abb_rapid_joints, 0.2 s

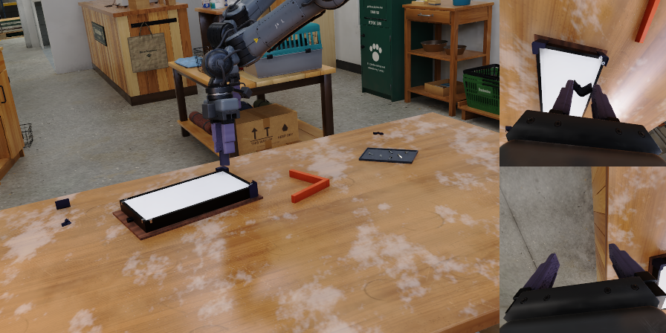R joints -32 25 -27 107 -10 -67 21, 157 -186 151, 0 0 -100, -42 91 0, 94. L joints -31 9 -30 98 46 -64 20, 171 204 131, 2 19 -98, -53 83 15, 36. Torso joints 725. Base. Camera 109 1581 583, 0 -94 -35, -99 3 -10
T_ROB_R: MoveAbsJ [-31.8,24.7,-27.4,107.0,-10.5,-67.1,20.9], vmax, fine, tool0;
T_ROB_R: g_MoveTo 94.0;
T_ROB_L: MoveAbsJ [-30.7,8.8,-29.7,97.6,46.0,-63.9,20.0], vmax, fine, tool0;
T_ROB_L: g_MoveTo 35.8;
Set_torso [725.1];
Set_base [0.0,0.0,0.0];

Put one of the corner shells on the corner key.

T_ROB_R: MoveAbsJ [-31.8,24.7,-27.4,107.0,-10.5,-67.2,20.8], vmax, fine, tool0;
T_ROB_L: MoveAbsJ [-28.6,5.1,-19.3,96.6,39.7,-66.0,23.4], vmax, fine, tool0;
T_ROB_L: g_MoveTo 32.9;
